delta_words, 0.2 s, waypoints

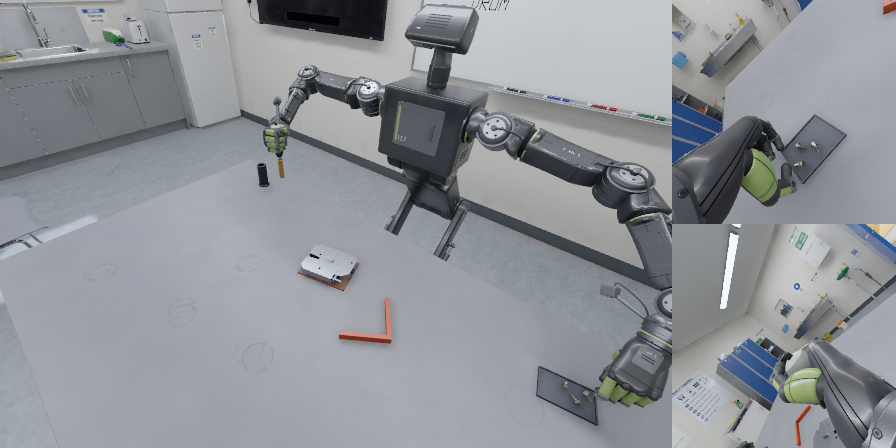R -136 381 893, 71 -14 -69, -71 -13 -69, 0, tips 35 61 104, 20 36 75, 5 35 74, -9 31 69, -20 30 65. L 571 661 285, -3 100 -1, 73 3 68, 10, tips 18 -29 107, 18 -65 108, 6 -43 74, -10 -40 66, -21 -39 59. Base. Camera 714, 1 63 78, 100 -2 0

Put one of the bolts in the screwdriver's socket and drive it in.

R right 28 up 7 near 41 tipaway 1 ccw 5t499511493i500507478m499505476r500511477l498509479 L right 6 down 26 near 5 ccw 1t500500500i500500500m500500500r500500500l500500500 B500500500
